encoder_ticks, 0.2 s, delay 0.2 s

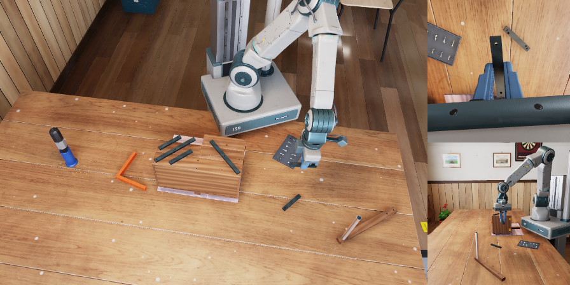R joints -58 27 -60 121 -148 -50 91, 464 64 954, 0 0 -100, 93 -36 0, 13. Torso joints 502. Base. Camera 996 -430 1937, -57 19 -80, 30 95 0
1389,2361,1367,3419,362,1482,3078,13,502,0,0,2048

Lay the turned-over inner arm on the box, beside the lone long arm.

1442,2360,1236,3423,358,1427,3126,0,502,0,0,2048
